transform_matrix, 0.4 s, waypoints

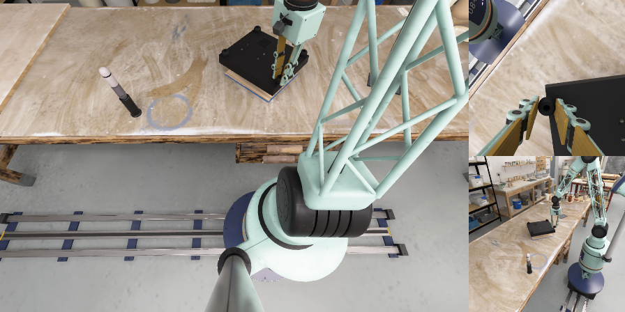R 474 -232 148, 0 -2 -100, 99 12 -1, 33. Base. Head -26 65. Camera 34 184 653, 38 -19 -91, -44 -90 0
matrix: -0.122 0.993 -0.004 0.474 0.992 0.121 -0.022 -0.232 -0.022 -0.007 -1.000 0.148; gripper: 0.033
base: 0.000 0.000 0.000
head: -0.454 1.135

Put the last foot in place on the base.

matrix: -0.333 0.943 0.002 0.492 0.943 0.333 0.001 -0.211 0.001 0.002 -1.000 0.139; gripper: 0.030
